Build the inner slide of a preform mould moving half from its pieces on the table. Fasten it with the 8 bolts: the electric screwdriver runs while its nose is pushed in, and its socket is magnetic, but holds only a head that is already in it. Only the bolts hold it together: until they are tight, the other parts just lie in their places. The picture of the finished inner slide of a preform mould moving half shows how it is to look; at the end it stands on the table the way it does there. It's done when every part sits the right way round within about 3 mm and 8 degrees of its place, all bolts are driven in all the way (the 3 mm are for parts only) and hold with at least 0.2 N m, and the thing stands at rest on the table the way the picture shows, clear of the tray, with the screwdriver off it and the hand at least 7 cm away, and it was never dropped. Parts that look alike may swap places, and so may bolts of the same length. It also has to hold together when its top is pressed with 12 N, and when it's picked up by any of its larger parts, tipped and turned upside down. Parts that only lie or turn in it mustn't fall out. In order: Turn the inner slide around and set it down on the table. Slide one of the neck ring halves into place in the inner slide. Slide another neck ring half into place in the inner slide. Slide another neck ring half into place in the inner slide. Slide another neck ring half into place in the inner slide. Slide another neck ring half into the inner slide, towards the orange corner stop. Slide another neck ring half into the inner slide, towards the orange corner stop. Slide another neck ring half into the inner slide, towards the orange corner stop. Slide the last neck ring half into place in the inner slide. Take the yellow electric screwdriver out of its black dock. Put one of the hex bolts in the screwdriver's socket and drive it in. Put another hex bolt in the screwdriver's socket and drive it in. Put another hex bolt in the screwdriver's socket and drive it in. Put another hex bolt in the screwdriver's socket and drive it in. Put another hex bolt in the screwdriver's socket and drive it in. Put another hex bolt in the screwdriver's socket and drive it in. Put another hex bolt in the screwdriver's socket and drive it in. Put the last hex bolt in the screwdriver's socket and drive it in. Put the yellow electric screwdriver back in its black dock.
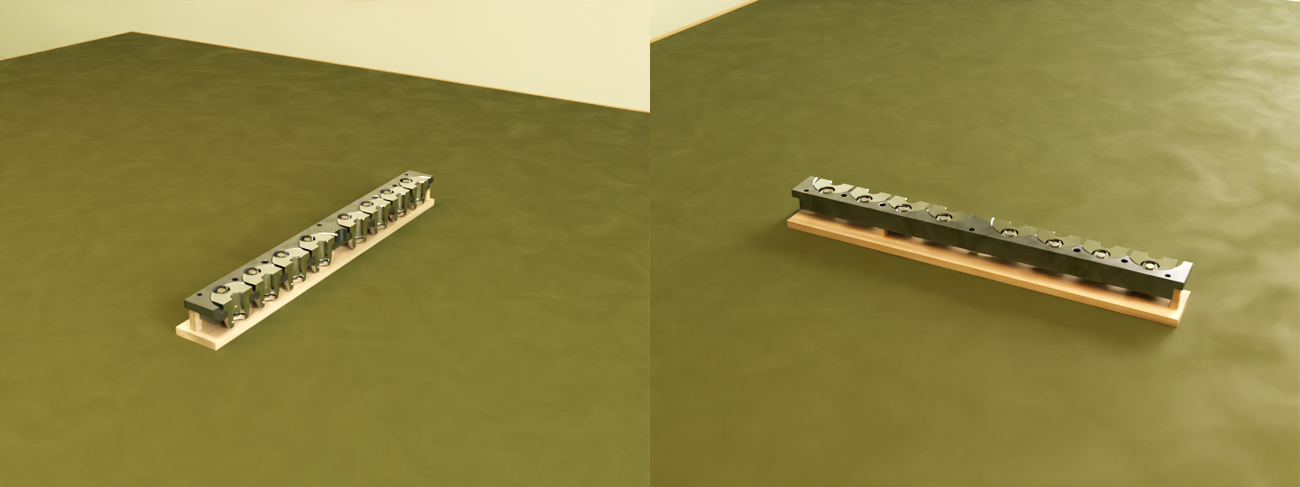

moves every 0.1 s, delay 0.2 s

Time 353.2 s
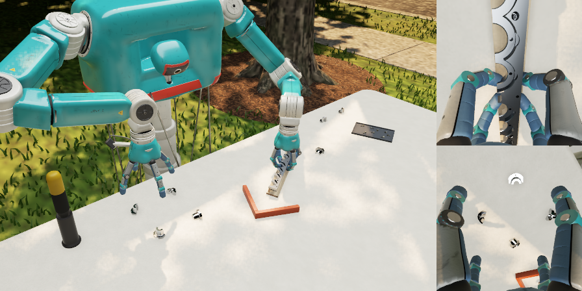C532 R454651451501600500579500562126t500427623i572500623m500572623r428500623e390582422 L556680508500600500592500539028t500522620i520500619m500481619r479500619e563628580

R500499500 Lt499489495i484496492m493519490r525496485
Lt499489495i484496492m493521488r524496486
Lt499489495i484496492m493519490r525496485
Lt499489495i484496491m493520489r525496485
Lt499489495i484496492m493520489r525496485
Lt499489495i484496491m493519489r525496485
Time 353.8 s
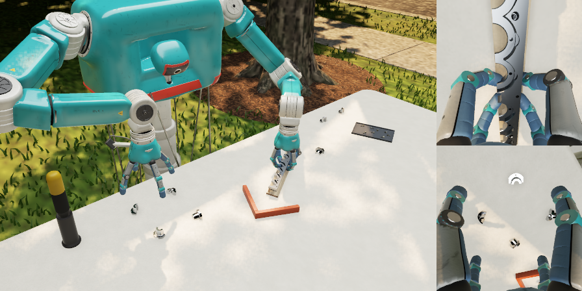C532 R454652451501600500579500562126t500427623i572500623m500572623r428500623e390582422 L557680508500600500592500539028t500522620i520500619m500481619r479500619e563628580

L500499500t499490495i486498492m496518490r523498487
Lt500496498i493498497m497508496r511498495
L500498500t500501500i500500501m500500501r500500501
Lt500502500i501500500m500499500r498500500
Lt500503500i502500500m500498500r497500500
Lt500504500i503500499m500497499r496500500
Lt500511502i512500501m500487501r488500502
